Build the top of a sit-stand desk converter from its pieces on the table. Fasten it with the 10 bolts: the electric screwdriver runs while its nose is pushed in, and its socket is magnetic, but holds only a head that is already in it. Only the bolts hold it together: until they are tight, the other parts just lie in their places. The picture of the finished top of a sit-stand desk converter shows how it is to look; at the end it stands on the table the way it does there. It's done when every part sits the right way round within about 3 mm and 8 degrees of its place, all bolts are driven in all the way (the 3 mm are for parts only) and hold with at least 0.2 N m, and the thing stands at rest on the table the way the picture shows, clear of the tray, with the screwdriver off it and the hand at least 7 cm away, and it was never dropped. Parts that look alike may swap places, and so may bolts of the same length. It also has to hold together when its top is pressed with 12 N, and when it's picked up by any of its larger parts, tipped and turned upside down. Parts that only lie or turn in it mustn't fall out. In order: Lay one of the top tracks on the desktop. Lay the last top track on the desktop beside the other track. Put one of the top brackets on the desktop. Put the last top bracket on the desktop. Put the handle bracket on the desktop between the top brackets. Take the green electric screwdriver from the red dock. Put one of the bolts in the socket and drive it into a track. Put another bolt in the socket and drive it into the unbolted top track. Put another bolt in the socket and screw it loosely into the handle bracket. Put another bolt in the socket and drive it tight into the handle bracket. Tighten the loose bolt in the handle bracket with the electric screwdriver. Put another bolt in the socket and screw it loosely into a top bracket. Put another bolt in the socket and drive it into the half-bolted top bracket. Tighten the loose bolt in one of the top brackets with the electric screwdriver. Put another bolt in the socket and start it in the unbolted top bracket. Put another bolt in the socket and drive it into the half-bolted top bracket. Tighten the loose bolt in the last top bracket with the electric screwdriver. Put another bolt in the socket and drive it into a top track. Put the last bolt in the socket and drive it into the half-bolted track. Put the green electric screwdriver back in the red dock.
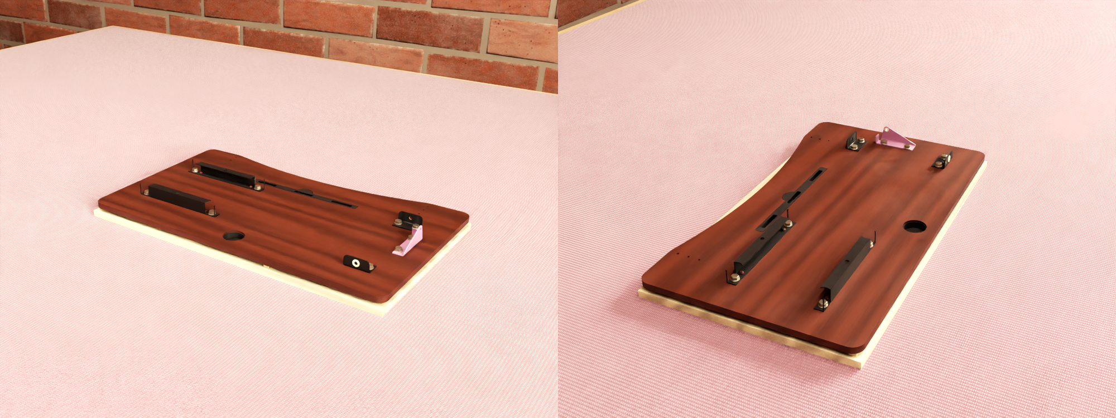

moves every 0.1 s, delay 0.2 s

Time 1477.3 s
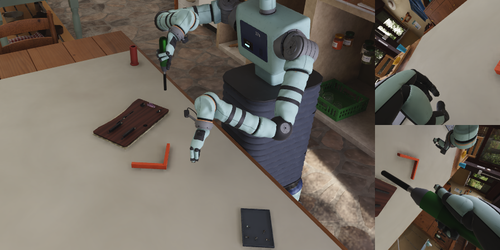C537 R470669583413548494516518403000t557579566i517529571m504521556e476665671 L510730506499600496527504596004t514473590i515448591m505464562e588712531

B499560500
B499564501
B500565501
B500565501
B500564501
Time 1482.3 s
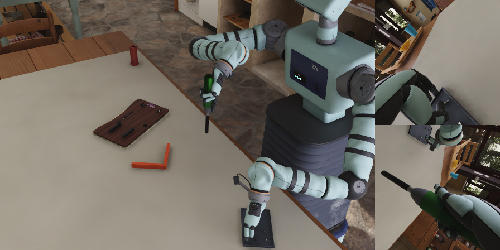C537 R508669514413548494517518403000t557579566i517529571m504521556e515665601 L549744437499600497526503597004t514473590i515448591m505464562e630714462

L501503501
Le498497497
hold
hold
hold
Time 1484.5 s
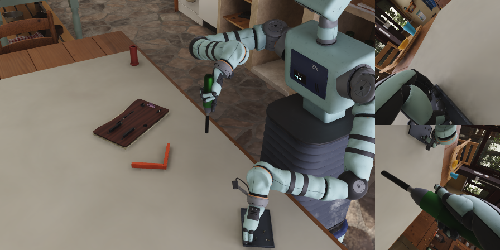C537 R509669514413548494517518403000t557579566i517529571m504521556e515665601 L548748437499600496525504597001t515471590i515451592m505464562e630714462

Lt500497500
Lt500497500i500503500
Lt500501500i499500500
Lt500500499i500501499m500499499
Lm500500498e493522532
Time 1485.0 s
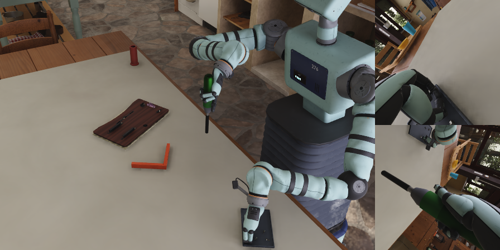C537 R508669514413548494516518403000t557579566i517529571m504521556e515665601 L548748437499600496525504597000t515467590i516456592m505464562e630714462

L501498501i500502500m500500498
L502496501t500499500m500500498
L500493501i500501500
hold
Li500501499
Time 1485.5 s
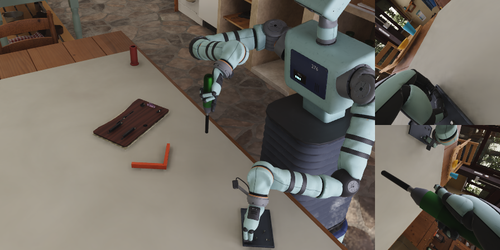C537 R508669514413548494517518403000t557579566i517529571m504521556e515665601 L549748437499600497525504597000t515468590i516457592m505464560e629720470

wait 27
Li500502499
hold
hold
hold
hold
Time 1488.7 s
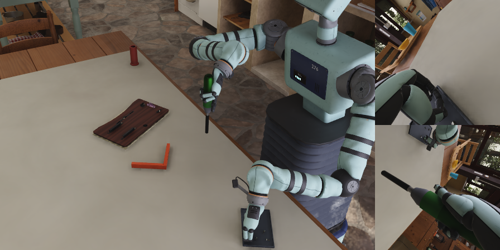C537 R508669514413548494517518403000t557579566i517529571m504521556e515665601 L548747437499600496525504597000t515468590i516457592m505463559e629720470

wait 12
L501497501
L501495501
L500492502499502501500
L500489504498503502500
L500486506497505502500
L499484508496507503500
R502498500 L499484510495510504500
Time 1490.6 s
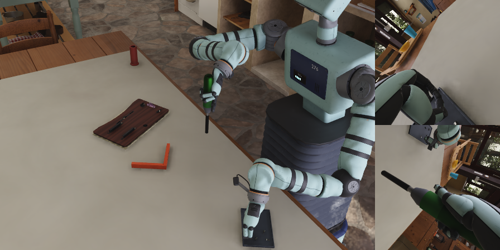C537 R508669514413548494517518403000t557579566i517529571m504521556e515665601 L548744438497600495527506596000t515468590i516457592m505463559e629720470

L499485511494512505500
R503497499 L498486513493513505500
R503497499 L498487514492514506500
R503498499 L498488515492515506500e516492486
R503498498 L498489515491515505500
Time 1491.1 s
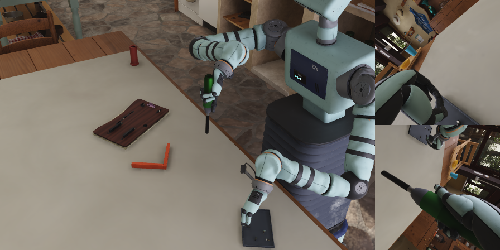C537 R509669513413548494517518403000t557579566i517529571m504521556e515665601 L547737443488598486545518588000t515468590i516457592m505463559e635719467

R504498498 L498490516491514505500
R504498498 L498491516490514504500
R504497497 L498492516490514504500
R505497496 L498494517490514504500
R505498495 L498495518489513503500e505492490
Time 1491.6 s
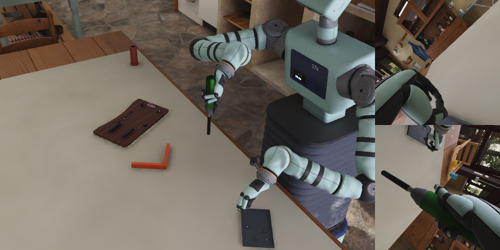C537 R510669512413548494516518403000t557579566i517529571m504521556e516665599 L545731451473593474564538567000t515468590i516457592m505464559e643716461

R505498495 L497496519488513503500
R505498495 L496496519488513503500
R505497495 L496496518488513503500
R506497494 L497496518488512502500
R506498494 L497496519487512502500
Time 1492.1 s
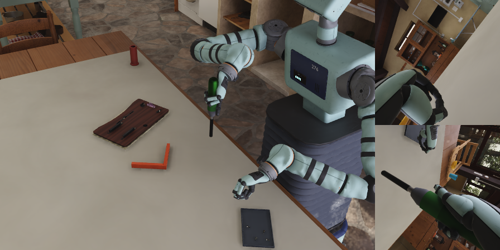C537 R512669508413548494516518403000t557579566i517529571m504521556e516664595 L542729460460584463575554539000t515468590i516457592m505464559e646712456

R506498494 L496497519486512502500
R506498494 L497497518486511501500e494492494
R506499494 L497497518486510501500
R506499493 L496496518486510501500
R506498493 L496496518486510500500
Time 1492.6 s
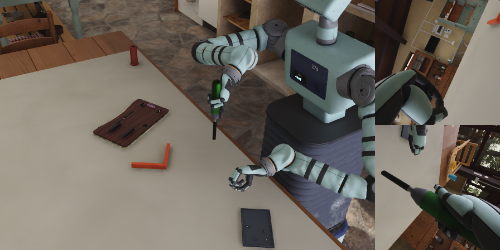C537 R515669504413548494516518403000t557579566i517529571m504521556e518664590 L540728470448571453578562507000t515468590i516457591m505464559e646709454

R506498494 L496496518485510500500
R506498494 L496496518485509500500
R506498494 L496496518485509500500
R505498495 L497497518484508499500
R505499496 L497497518484508499500e486493497
